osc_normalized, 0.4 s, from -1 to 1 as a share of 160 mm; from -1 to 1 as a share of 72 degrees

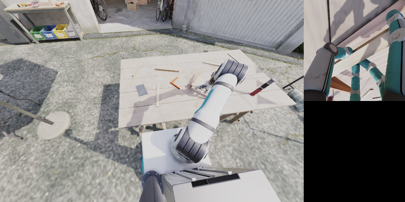R 572 -468 828, 17 -17 -97, 70 -68 23, 22, tips 0 -19 146, 90 -29 145, 9 17 145, -8 17 145, -90 -29 145. Base. Head -8 58. Camera 11 174 1655, 52 -7 -85, -14 -99 0

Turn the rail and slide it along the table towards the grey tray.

[0.023, 0.179, 0.001, -0.005, -0.001, -0.153, 0.91, 0.000, 0.000, 0.000, 0.000, 0.000, 0.000, 0.007, -0.003, 0.003, -0.012, -0.006, 0.006, 0.000, 0.000, 0.000, 0.000, 0.000, 0.000, 0.000, 0.000]
